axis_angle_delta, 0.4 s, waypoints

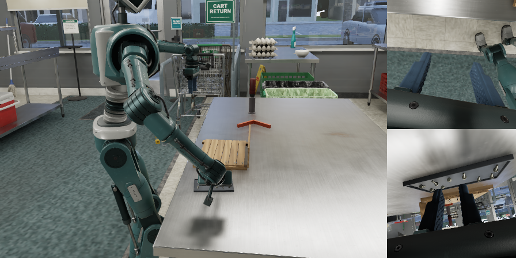R 305 -364 36, 25 76 -60, -95 31 0, 20. L 373 336 230, 0 0 -100, -50 -86 1, 56. Base. Camera -9 -1483 631, 19 93 -32, 98 -21 -2

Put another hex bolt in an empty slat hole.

right position: 0.8 1.7 -1.1; rotation: 0.00 0.00 1.00 0.5; gripper: 1.0
left position: 0.0 0.0 0.0
base: 0.0 0.0 0.0
